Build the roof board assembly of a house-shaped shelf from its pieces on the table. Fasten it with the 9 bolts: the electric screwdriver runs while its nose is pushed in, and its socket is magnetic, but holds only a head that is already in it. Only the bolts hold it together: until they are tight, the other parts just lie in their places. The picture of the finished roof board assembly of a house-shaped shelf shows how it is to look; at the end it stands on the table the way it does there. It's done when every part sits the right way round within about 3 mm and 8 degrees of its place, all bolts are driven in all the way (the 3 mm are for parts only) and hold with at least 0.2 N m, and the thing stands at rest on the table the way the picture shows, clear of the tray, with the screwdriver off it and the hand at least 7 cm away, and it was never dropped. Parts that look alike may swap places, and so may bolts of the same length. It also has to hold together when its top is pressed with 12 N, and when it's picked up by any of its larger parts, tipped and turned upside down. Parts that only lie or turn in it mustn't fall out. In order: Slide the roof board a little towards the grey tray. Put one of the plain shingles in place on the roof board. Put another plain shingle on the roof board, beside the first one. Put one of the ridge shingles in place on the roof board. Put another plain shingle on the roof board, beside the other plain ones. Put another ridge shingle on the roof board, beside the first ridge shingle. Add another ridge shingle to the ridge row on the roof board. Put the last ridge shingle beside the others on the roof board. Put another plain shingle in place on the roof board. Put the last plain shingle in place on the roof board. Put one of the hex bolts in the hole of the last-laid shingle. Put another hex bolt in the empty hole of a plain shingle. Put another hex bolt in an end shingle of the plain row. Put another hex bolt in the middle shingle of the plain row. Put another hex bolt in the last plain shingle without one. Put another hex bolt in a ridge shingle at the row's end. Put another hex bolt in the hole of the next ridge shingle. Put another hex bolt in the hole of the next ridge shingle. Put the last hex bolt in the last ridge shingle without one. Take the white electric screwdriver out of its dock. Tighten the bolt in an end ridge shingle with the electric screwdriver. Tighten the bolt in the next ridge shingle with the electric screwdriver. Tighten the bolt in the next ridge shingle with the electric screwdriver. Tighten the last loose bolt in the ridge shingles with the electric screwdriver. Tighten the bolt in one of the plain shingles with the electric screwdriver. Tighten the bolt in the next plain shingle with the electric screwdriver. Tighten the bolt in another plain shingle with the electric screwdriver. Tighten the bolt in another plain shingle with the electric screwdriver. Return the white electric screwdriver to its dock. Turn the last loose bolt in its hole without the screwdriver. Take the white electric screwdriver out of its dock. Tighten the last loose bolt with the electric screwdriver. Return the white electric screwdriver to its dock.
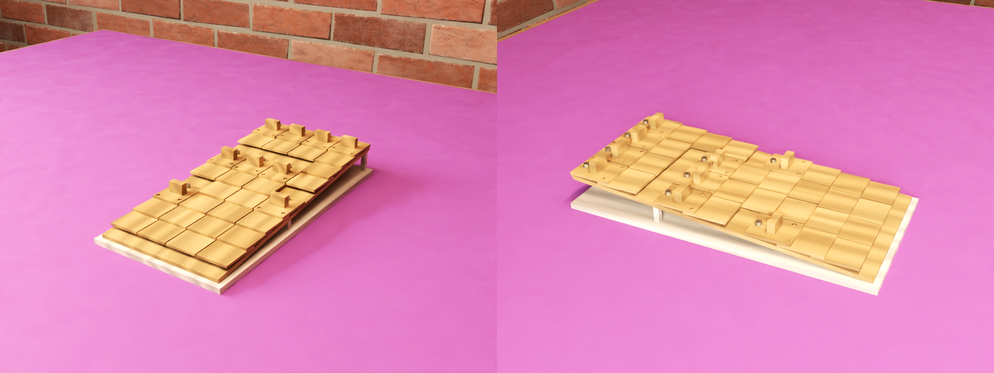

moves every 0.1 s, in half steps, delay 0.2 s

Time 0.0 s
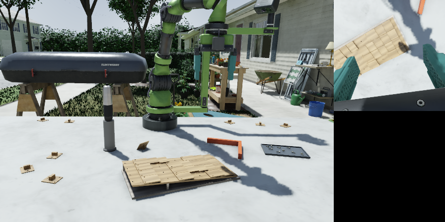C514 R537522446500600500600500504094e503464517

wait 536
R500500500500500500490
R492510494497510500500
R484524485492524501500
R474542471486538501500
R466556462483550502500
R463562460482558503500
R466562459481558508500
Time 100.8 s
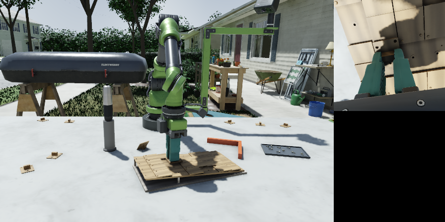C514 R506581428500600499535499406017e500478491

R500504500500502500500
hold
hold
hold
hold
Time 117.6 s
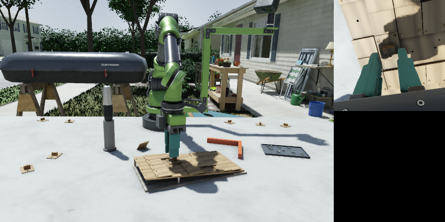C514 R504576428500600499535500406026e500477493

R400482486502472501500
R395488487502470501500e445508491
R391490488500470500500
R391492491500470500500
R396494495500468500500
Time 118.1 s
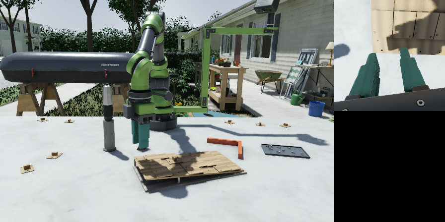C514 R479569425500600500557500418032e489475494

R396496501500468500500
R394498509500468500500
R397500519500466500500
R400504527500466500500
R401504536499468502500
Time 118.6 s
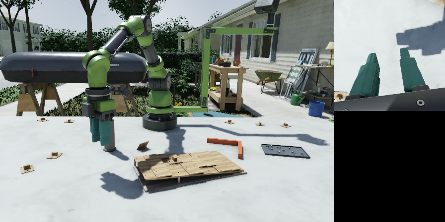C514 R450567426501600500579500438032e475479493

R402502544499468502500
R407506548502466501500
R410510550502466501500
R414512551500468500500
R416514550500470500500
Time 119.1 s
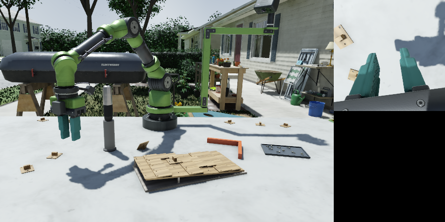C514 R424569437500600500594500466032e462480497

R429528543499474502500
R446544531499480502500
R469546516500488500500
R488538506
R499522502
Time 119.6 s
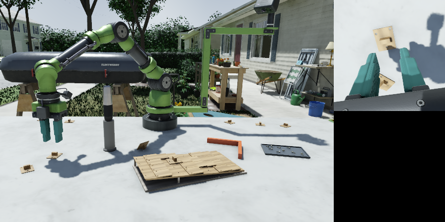C514 R405577448500600500599500489032e451484501

hold
R500500500
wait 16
R500508500
R502524501
R503536500
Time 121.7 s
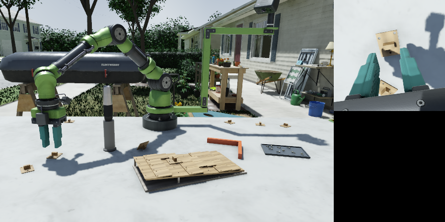C514 R404580448500600500599500490032e449486500

R503536500
R503524500
R500512500
hold
hold
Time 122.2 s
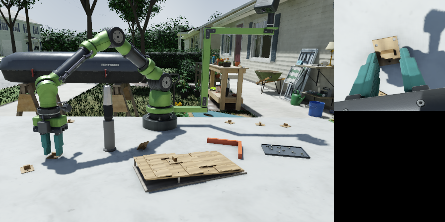C514 R405588448500600500599500490032e447489499

R500498500500498500482
hold
hold
hold
hold
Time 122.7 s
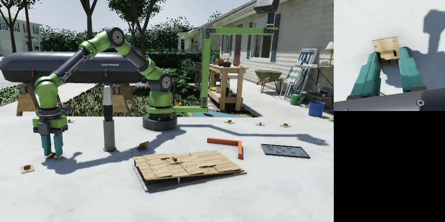C514 R405588448500600500600500490023e447489498

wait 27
R500498500
R502478501
R503454500500502500500
R523436488500508500500
R546430473500516500500
R567446456500522500500
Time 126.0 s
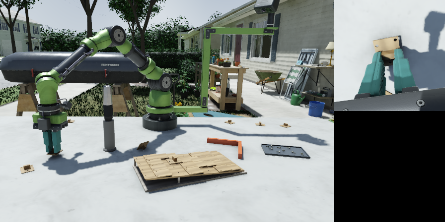C514 R405583448500600500599500490017e449487500

R577468447500526500500
R585480443500528500500
R587484444501530498500
R590484447501530498500
R590484450500530500500
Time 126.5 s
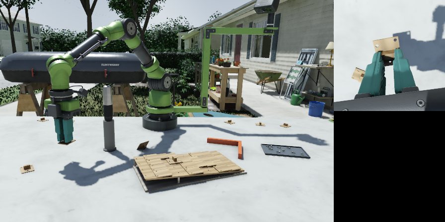C514 R423571436500600500595500470017e460481497

R593482452500530500500
R597484460500530500500
R599488470500530500500
R601492477500532500500
R604498484498532499500
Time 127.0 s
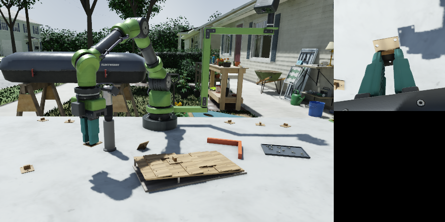C514 R448566423500600500583500444017e473480491

R603500488498530499500e541492500
R602498493500530500500
R603496497500530500500
R601500500500530500500
R598504503501528498500
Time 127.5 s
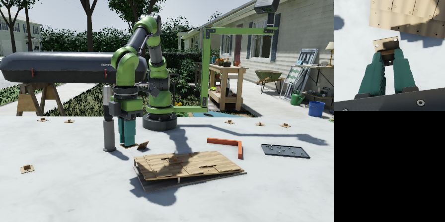C514 R476565419500600500563500423017e486478491

R596508503501528498500
R591512502500526500500
R570526500498520499500
R545542498498512499500
R523548501500506500500
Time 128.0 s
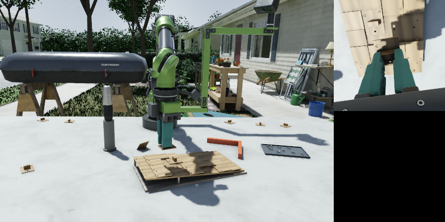C514 R502567420500600500541500409017e498478491

R508544499
R500528500
R500514500
R500506500
R502506501
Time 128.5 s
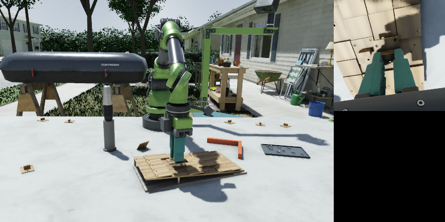C514 R508577419500600500535500406017e502482487

hold
hold
hold
hold
hold
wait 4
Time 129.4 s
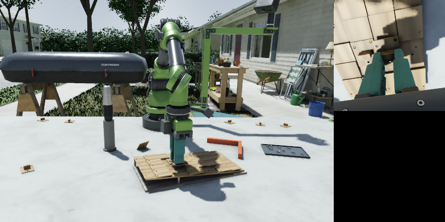C514 R509578420500600500535500406017e502482487

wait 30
R498504499500502500500
R498508499
R500508500
R500506500
R500506500
R500506500
R502508501
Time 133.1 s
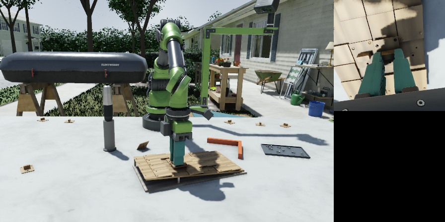C514 R508580419500600500534500406017e502483486

R502506501
R500504500
hold
hold
hold
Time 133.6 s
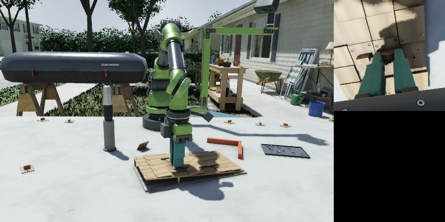C514 R509581420500600500535500406017e502484486

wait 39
R500502500500500500509
hold
R500500500
hold
hold
hold
hold
hold
hold
hold
hold
hold
hold
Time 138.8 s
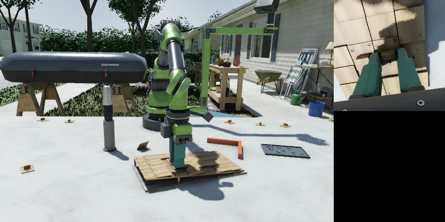C514 R509581420500600500535500406026e502484486

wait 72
R500494500
R498472499
R488452498500494500508
R460446501499480504500
R432452501498468506500
R410468499496460507500
R400482499496456507500
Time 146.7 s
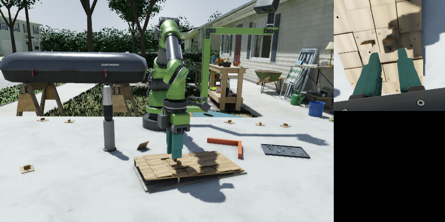C514 R505573419499600499541500409027e500480489

R399492497495454506500
R400494496494452508500
R406494498494452508500
R408494499493452505500
R405496503492452504500
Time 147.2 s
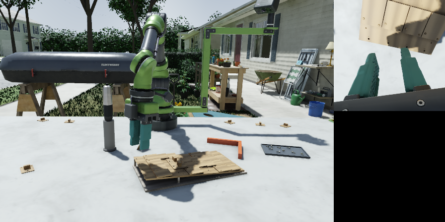C514 R479568419494600493574500433034e489476493

R399500503492452504500
R399504500492452504500e435506514
R399506500492454504500
R399508500490454502500
R399510500492452501500
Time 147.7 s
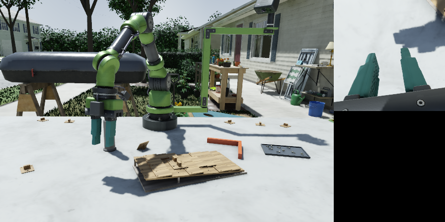C514 R453567419495599483596500472034e474476496

R401510504492452501500
R401510507490452500500
R401514507490452500500
R403516508491454498500
R404514507491454498500
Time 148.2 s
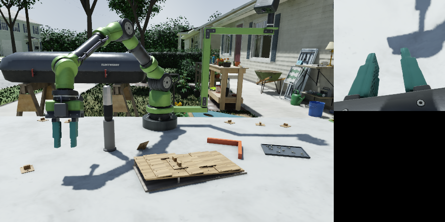C514 R425570420504597475599500516034e454483499

R410516506491456498500
R424530508493464496500
R445540507494474498500
R469540503497486500500
R488530498500494500500
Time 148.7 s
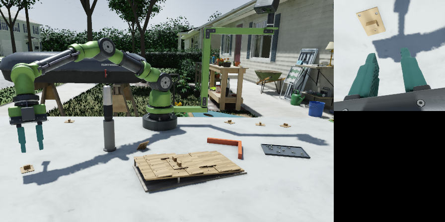C514 R401575422518594472585500553034e437503498

R497516497500498500500
hold
R500500500
hold
hold
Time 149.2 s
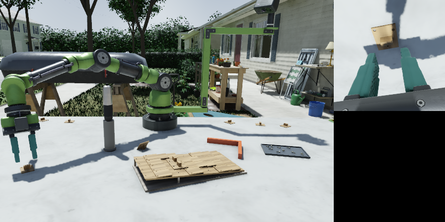C514 R397581423520594472581500559034e434511497

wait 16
R500502500
R498514499
R498526499
R498530499
R500526500
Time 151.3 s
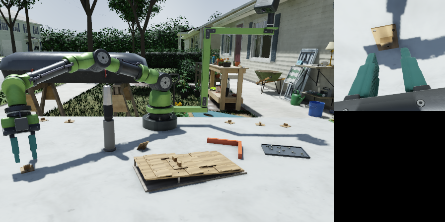C514 R397583422520594472581500559034e433511497

R500516500
hold
hold
R500498500500500500481
hold
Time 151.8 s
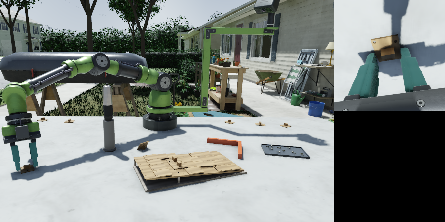C514 R397588422520594472581500559034e433514496

R500500500
hold
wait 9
R500498500
R507482501
R514464501
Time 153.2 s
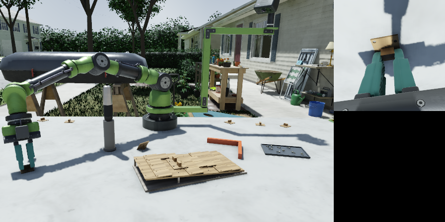C514 R396588422520594472581500559017e433514496

R543468507
R575488515e537414515
R584502517
R573506515
R555512511
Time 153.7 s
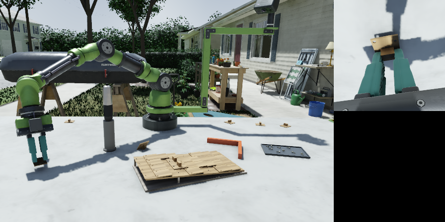C514 R408582424520594472581500559017e437501499

R536514506
R522518505
R512520504
R505516504
R500506500
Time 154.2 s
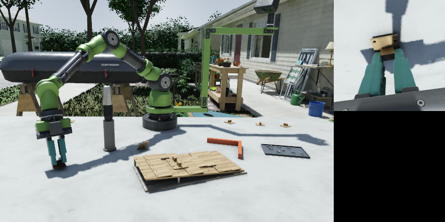C514 R419586427520594472581500559017e442493501

hold
hold
hold
R500500500500500500515
hold
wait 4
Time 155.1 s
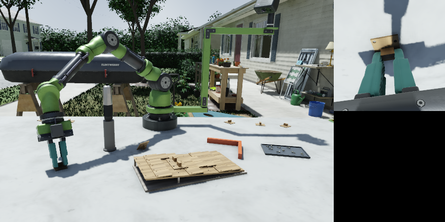C514 R420588427520594472581500559017e441494501

hold
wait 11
R500496500
R500482500502500501500
R500468500506500505500
R500466503518500512500
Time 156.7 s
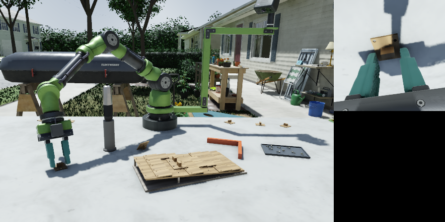C514 R420587427520594473581500559032e441493501

R498472506529500521500
R498480506532500524500
R496488505528500520500
R497500503520500514500
R499506502511500509500
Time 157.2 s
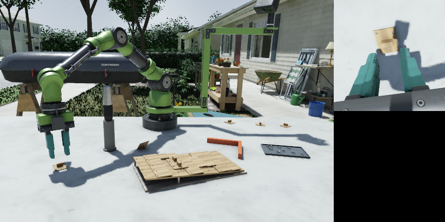C514 R419579428505600493581500559032e451490495

R500506500505500504500
hold
R500500500
hold
hold
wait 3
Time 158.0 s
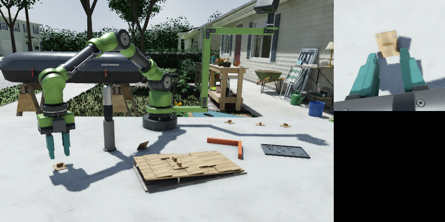C514 R419580428500600500581500559032e454492491

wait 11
R500502500
R500512500
R500524500
R498530499
R498532499
R498526499
R500520500
